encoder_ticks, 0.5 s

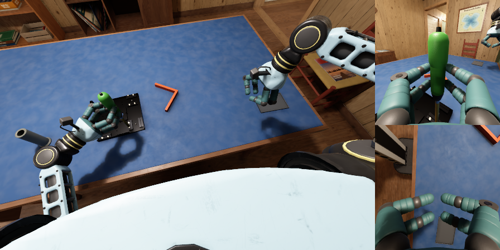R joints 41 88 -43 123 101 -82 28, 366 -303 951, -3 26 -97, 99 11 0, 9, tips 19 -13 109, 19 13 109, -19 13 109, -19 -13 109. L joints -20 10 17 115 102 -62 9, 441 183 936, 63 -78 2, -78 -63 1, 22, tips 19 20 130, 19 -18 130, -19 -18 130, -19 20 131. Torso joints 690. Base. Camera 113 -15 1369, 43 -10 -90, -22 -97 0
2517,3051,1557,3453,3196,1118,2362,9,19,-13,109,19,13,109,-19,13,109,-19,-13,109,1820,2162,2240,3360,3208,1342,2149,22,19,20,130,19,-18,130,-19,-18,130,-19,20,131,690,0,0,2048

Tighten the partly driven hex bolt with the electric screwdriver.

2516,3051,1557,3453,3196,1118,2362,9,19,-12,109,19,12,109,-19,13,109,-19,-13,109,1816,2152,2237,3342,3210,1342,2123,7,18,-8,117,18,21,106,-20,22,105,-20,-23,104,690,0,0,2048
